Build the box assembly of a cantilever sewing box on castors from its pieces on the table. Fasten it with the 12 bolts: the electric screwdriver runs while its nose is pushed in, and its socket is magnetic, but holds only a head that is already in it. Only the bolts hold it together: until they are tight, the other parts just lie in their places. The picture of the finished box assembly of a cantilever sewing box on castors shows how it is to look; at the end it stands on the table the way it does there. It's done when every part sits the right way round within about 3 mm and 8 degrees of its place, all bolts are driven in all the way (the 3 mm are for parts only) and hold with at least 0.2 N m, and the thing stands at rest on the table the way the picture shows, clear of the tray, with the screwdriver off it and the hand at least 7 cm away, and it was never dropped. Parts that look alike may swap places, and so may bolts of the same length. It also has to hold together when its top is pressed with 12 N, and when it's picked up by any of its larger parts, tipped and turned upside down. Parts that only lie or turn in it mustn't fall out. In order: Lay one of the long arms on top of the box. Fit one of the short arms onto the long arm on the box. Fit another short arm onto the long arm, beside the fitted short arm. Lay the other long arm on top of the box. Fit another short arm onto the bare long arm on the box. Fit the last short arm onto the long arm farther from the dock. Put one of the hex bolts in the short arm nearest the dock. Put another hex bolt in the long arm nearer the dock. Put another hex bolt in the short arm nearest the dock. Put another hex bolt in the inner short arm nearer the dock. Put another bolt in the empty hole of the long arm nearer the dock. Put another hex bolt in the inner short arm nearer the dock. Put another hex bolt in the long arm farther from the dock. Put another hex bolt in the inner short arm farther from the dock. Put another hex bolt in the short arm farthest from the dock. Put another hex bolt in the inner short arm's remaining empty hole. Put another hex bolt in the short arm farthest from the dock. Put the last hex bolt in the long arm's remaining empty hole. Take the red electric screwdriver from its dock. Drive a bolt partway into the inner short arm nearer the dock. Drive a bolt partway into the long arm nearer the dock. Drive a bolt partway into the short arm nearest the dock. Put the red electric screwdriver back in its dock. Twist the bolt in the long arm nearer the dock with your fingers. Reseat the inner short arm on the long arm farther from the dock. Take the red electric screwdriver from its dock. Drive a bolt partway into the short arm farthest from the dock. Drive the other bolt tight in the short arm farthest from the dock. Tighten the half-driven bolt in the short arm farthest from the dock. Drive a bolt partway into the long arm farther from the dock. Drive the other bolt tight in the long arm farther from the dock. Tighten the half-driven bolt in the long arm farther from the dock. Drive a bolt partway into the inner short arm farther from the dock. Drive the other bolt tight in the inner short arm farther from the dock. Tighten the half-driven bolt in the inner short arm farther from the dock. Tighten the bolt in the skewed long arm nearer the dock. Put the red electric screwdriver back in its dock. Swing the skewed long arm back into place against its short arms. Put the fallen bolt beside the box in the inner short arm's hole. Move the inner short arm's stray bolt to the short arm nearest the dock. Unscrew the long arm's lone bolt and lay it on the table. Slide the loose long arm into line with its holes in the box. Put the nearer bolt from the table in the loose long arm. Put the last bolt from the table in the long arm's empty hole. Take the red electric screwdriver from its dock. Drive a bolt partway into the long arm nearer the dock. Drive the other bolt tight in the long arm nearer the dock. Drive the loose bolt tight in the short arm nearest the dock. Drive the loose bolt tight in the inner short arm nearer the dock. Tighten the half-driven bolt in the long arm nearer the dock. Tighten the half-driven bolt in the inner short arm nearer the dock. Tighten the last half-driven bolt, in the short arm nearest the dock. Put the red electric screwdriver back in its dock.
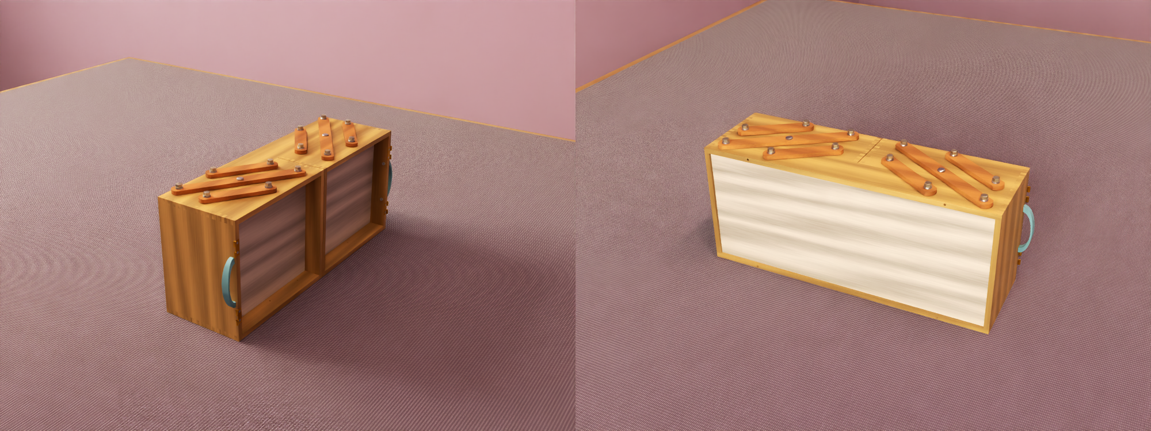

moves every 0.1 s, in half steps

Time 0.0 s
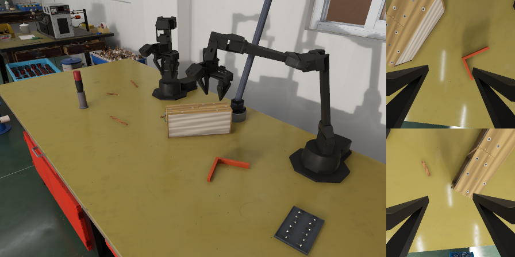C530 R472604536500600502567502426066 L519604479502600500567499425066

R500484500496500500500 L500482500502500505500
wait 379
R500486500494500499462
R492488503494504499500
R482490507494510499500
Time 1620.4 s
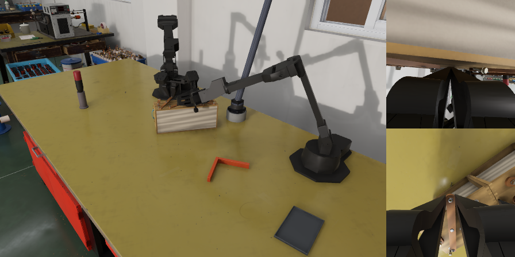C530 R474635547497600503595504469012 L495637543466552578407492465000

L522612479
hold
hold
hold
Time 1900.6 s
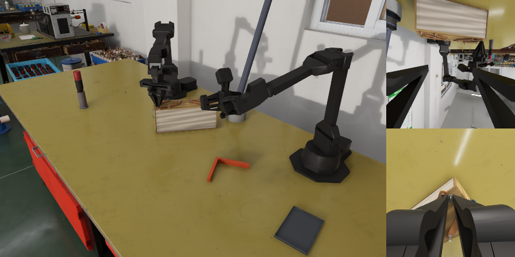C530 R462633522497600501406497535006 L518612491466537586406494466066

hold
hold
hold
hold
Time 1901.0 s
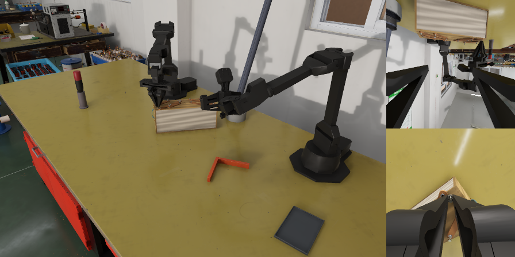C530 R462633522497600501406497535006 L518612491466537586406494466066

hold
hold
hold
hold
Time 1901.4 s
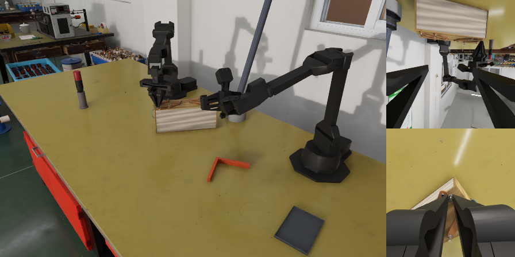C530 R462633522497600501406497535006 L518612491466537586406494466066

hold
hold
hold
hold
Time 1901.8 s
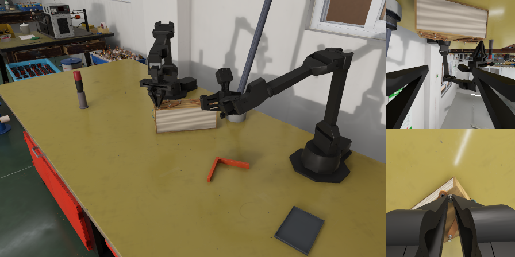C530 R462633522497600501406497535006 L518612491466537586406494466066

R502484496496498500500
R502480496496500500500
R500474496494500499500
R501466494491500500500
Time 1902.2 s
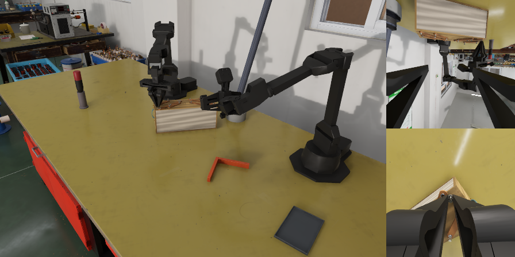C530 R462633522497600501406497535006 L518612491466537586406494466066

R501462494
R501458494489500500500
R501458494
hold
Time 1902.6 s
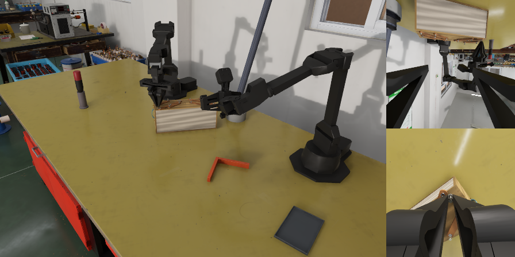C530 R462633522497600501406497535006 L518612491466537586406494466066

hold
hold
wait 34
R501462494
R500458496
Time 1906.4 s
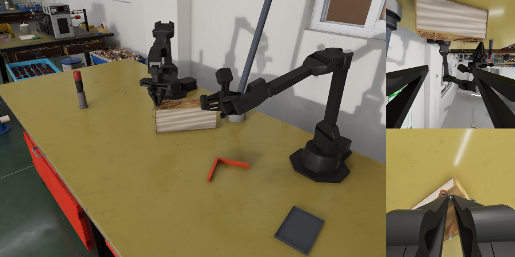C530 R462632522497600501406497535006 L518612491466537586406494466066

R500450496
R500442496489502500500
R495438496489506500500
R492436499491512500500
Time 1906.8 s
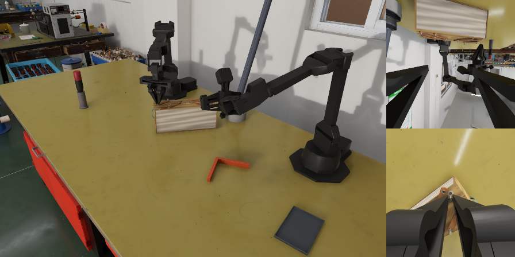C530 R462630522498600501407497536006 L518612491466537586406494466066

R484440502495524502500
R474448504499538502500
R465458511501552503500
R456474515505566502500
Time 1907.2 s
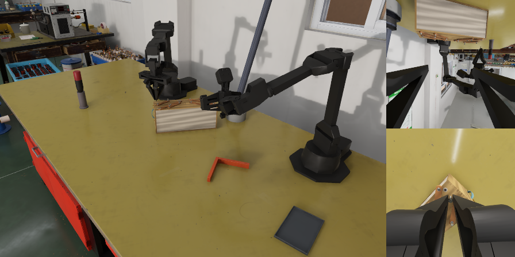C530 R460625524497600505416495555006 L518612491466537586406494466066

R451490522509578504500
R449500526510584507500
R448508527512588508500
R448512529513588510500
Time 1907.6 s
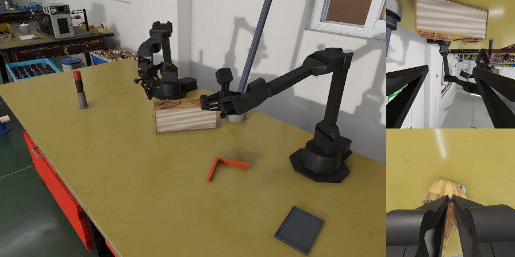C530 R453627528498599513451488586006 L518612491466537586406494466066

R448518534515588511500
R448520534517588512500
R449522532516586514500
R451524531518586514500
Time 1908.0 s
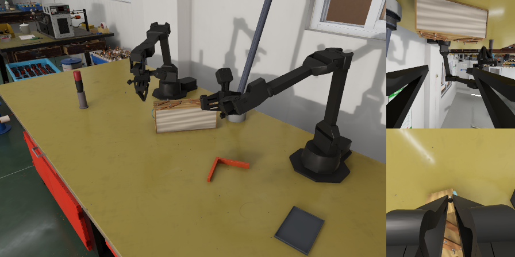C530 R445631533500597523499477597006 L518612491466537586406494466066

R451524531517586516500
R452522529517586516500
R451522526516586518500
R448522523517586521500
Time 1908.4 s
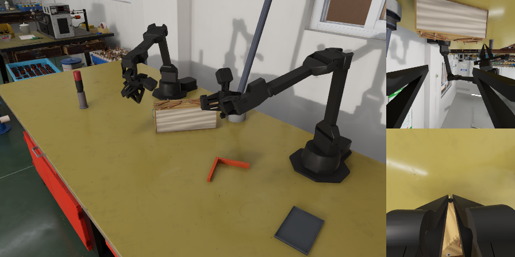C530 R438636537504595532547470583006 L518612491466537586406494466066

R448524523517586521500
R447522525518584523500
R447520525518584523500
R448520523519584526500
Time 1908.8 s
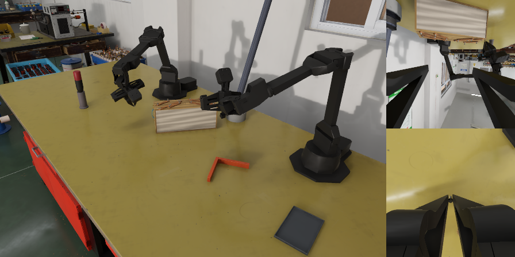C530 R432641541509591539579470552006 L518612491466537586406494466066

R448522523521582527500
R449524521521582527500
R449524521523580528500
R446524522524580530500
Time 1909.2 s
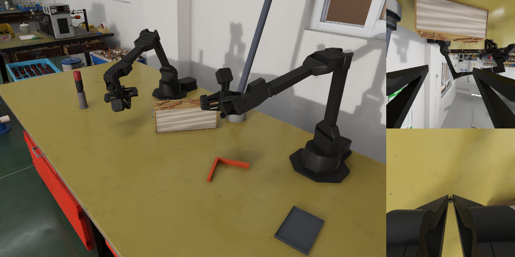C530 R424647546517586547598481500006 L518612491466537586406494466066

R449524521523576528500
R455524517521568527500
R461526513516556523500
R468528508513544519500
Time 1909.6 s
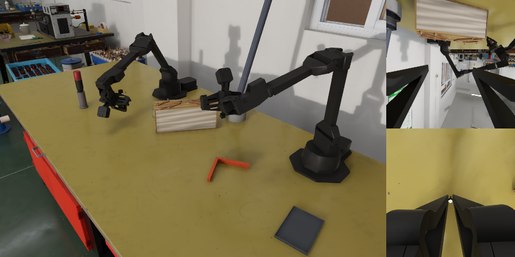C530 R418653550523582552593497463006 L518612491466537586406494466066

R477528503508530512500
R485526500503520508500
R490522498500510504500
R494516499
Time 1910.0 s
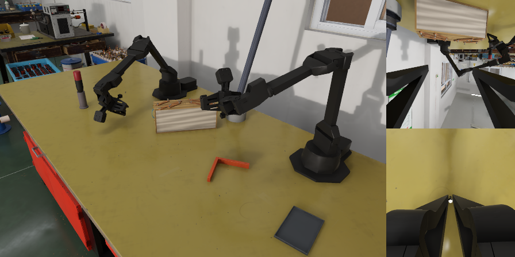C530 R416659551525581553589502454006 L518612491466537586406494466066

R496510500
R497504501
hold
hold
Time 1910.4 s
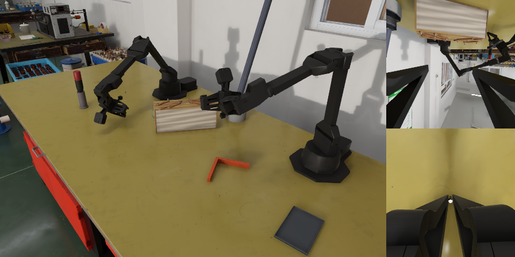C530 R416661551525581553589502454006 L518612491466537586406494466066

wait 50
R496492498
hold
R496496498
R496498498
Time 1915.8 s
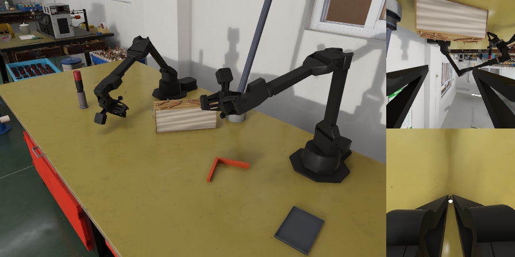C530 R416661551525581553589502454006 L518612491466537586406494466066

R499500497
R501500498499500502500
R503500497
hold
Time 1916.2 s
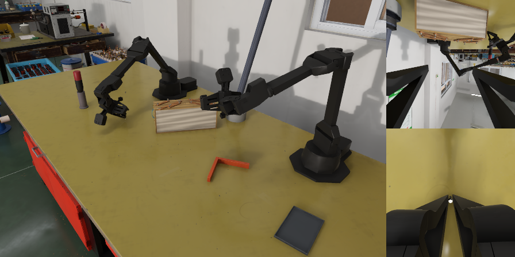C530 R416662551525581553589502454006 L518612491466537586406494466066

R504498495
hold
hold
hold
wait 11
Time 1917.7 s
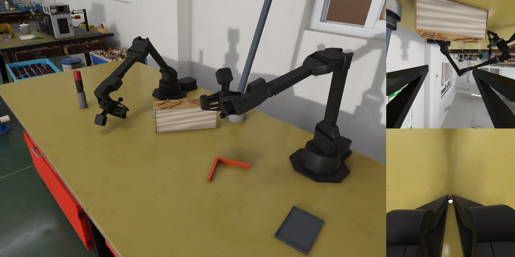C530 R416663551525581553589503454006 L518612491466537586406494466066

hold
hold
hold
hold
hold
hold
R502492495
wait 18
R502492495497500501514
R502492495497500501512
hold
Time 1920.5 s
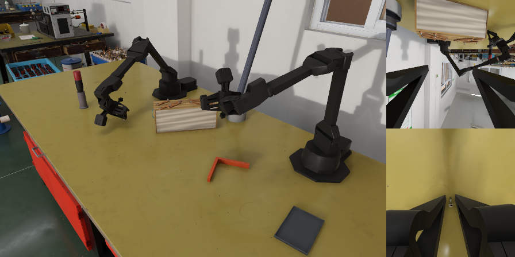C530 R416663551525581553589503454018 L518612491466537586406494466066

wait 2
R501484494497500503500
R499476493496500505500
R498470490494500504500
R498464490493500506500
R497460488
R496454485490500507500
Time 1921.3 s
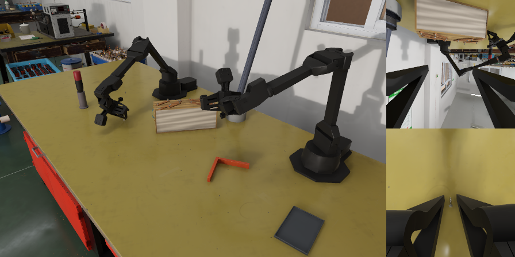C530 R416662551525581553589503454018 L518612491466537586406494466066

R498448486
R498440486
R502432486
R507426485490500507500
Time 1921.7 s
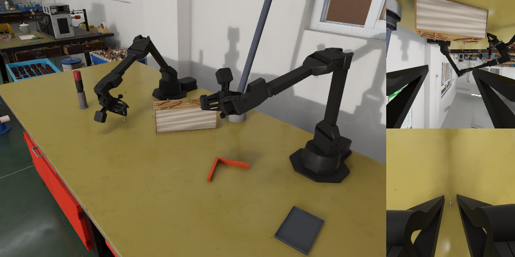C530 R416658551525581553588503454018 L518612491466537586406494466066

R515418481489502510500
R528410477487502514500
R542402469484504517500
R558398463481504522500
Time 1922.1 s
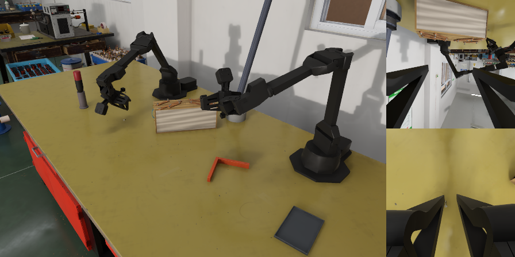C530 R420649549522584550587507451018 L518612491466537586406494466066

R574394456478506525500
R584390454474506528500
R592390451470508528500
R596392447465508528500
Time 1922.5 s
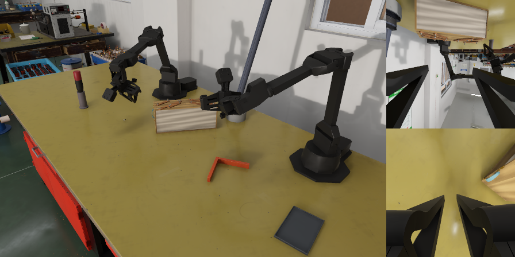C530 R431637543512590542584513447018 L518612491466537586406494466066

R600402444463510525500
R604412439459512523500
R605424435456512520500
R608436434454514519500
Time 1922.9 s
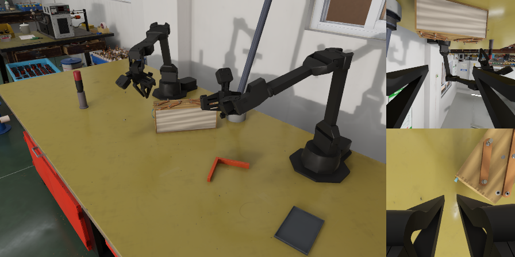C530 R448627533501597524577514438018 L518612491466537586406494466066

R604452439456512515500
R595466444458512512500
R579480454464508506500
R564488465470506504500
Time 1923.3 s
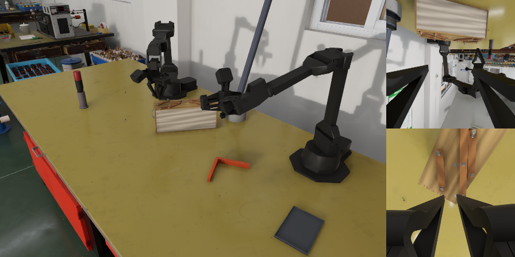C530 R462625525497600507572508431018 L518612491466537586406494466066

R543488478478504501500
R527486488
R513480495488502501500
hold
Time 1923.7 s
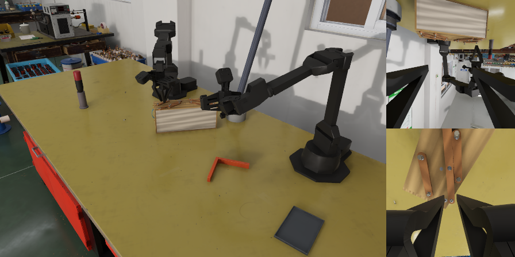C530 R467628522496600501571504429018 L518612491466537586406494466066

hold
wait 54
R503474499
R501476498492500499500
R499482497
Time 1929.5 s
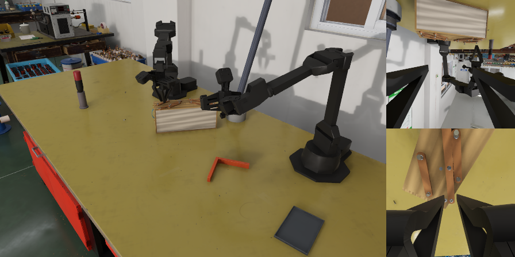C530 R467628522496600500571503429018 L518612491466537586406494466066

R496492498
R495502498493498497500
R495512498
R492516499495500496500
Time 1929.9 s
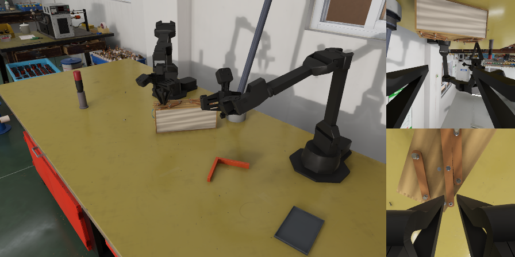C530 R467631522497600499571502430018 L518612491466537586406494466066

R494516499
R494510499498500499500
R494506499
R495500498
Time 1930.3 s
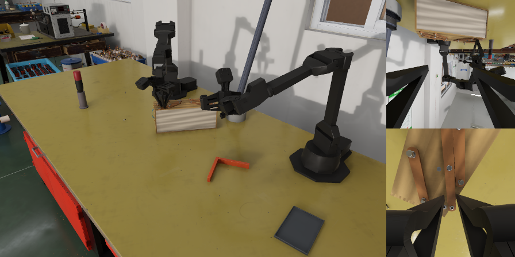C530 R467634522498600499571501430018 L518612491466537586406494466066

hold
hold
hold
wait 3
R495492498498500499491
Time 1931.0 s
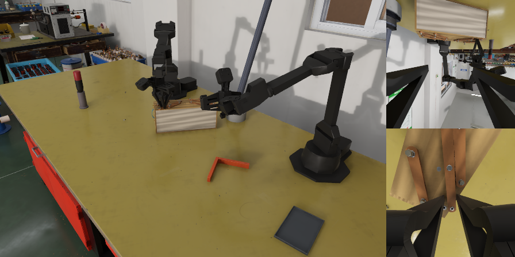C530 R467635522498600500571502430018 L518612491466537586406494466066

hold
hold
hold
hold
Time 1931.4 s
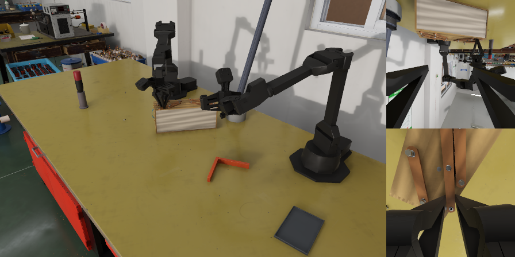C530 R467635522498600500571502430012 L518612491466537586406494466066

R495490498496500500496
hold
hold
hold
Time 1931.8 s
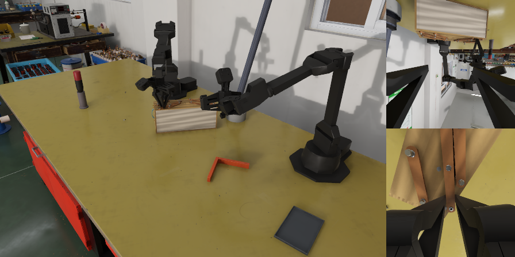C530 R467635522498600500571501430012 L518612491466537586406494466066

hold
hold
R495488498
R495478496494500499500
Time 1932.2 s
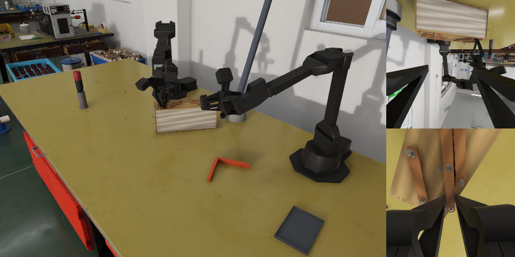C530 R467635522498600500571501430012 L518612491466537586406494466066

R496468494491500500500
R494460493
R494456495489500500500
R494452495
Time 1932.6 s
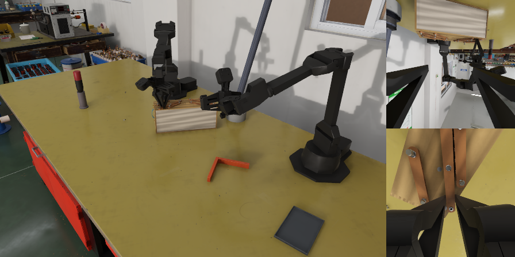C530 R467634522498600500572502430012 L518612491466537586406494466066

R492452494
hold
R494458495
hold
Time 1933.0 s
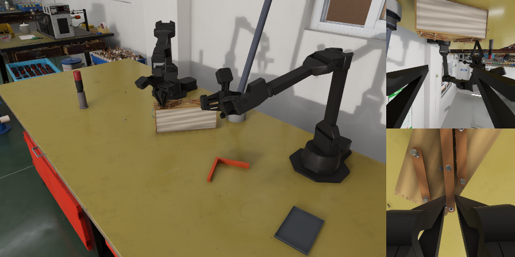C530 R466633522498600500572501430012 L518612491466537586406494466066

hold
hold
hold
hold
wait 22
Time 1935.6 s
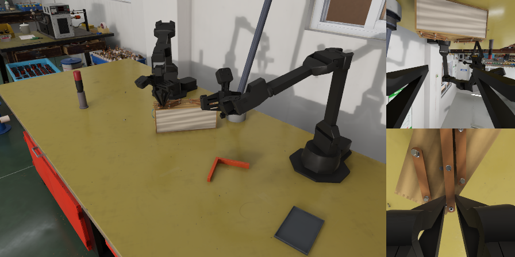C530 R466633522498600499572501430012 L518612491466537586406494466066

hold
hold
hold
hold
hold
hold
hold
hold
hold
hold
hold
hold
hold
hold
hold
hold
hold
hold
hold
hold
hold
hold
hold
hold
R496466494
hold
hold
hold
hold
hold
hold
hold
R496466494
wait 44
R495468498
R493468501
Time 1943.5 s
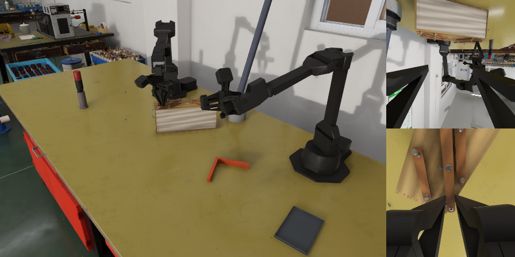C530 R466632522498600499571501430012 L518612491466537586406494466066

R490470502491498500500
R489472506
R489472506494498499500
R489472506494498499500
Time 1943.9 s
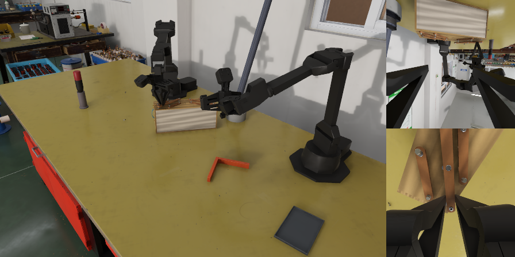C530 R466632523498600498572500431012 L518612491466537586406494466066

R489472506
R491474505
R494476504
hold
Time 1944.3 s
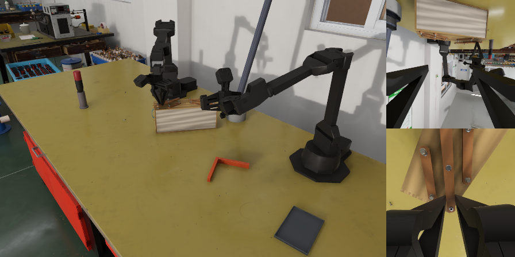C530 R465632524498600499573501431012 L518612491466537586406494466066

R496476500
hold
hold
hold
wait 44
